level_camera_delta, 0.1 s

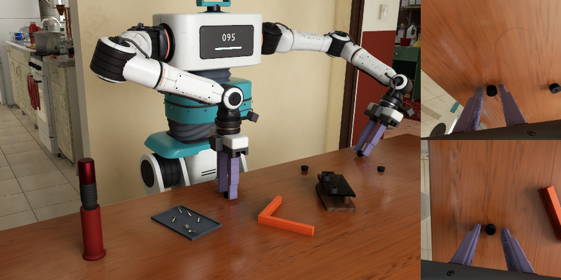R 45 460 1058, 0 100 1, 46 0 -89, 44. L 527 458 1401, -48 87 -14, 30 1 -95, 34. Base. Camera 480, 0 29 96, 100 0 0

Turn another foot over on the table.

R500500500500500500500 L502501500492500524500 B500500500
